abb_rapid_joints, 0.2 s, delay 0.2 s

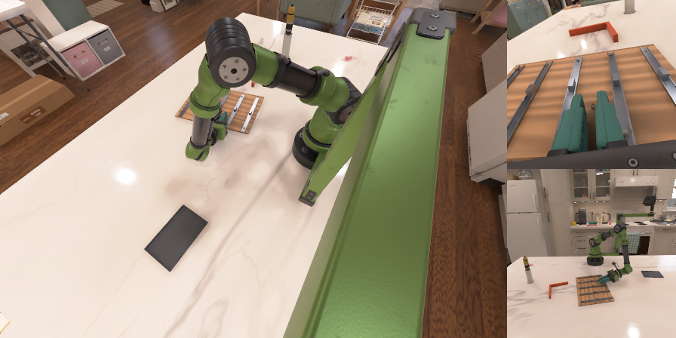R joints -46 56 -10 106 -85 90 -48, 372 39 28, 27 -93 -27, -96 -28 0, 15. Camera 12 442 530, 24 -44 -87, -88 -48 0
MoveAbsJ [-46.1,55.6,-10.2,106.3,-85.5,90.2,-47.7], vmax, fine, tool0;
g_MoveTo 15.0;

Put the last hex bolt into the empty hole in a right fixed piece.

MoveAbsJ [-48.5,53.0,-10.7,116.8,-94.5,82.0,-37.0], vmax, fine, tool0;
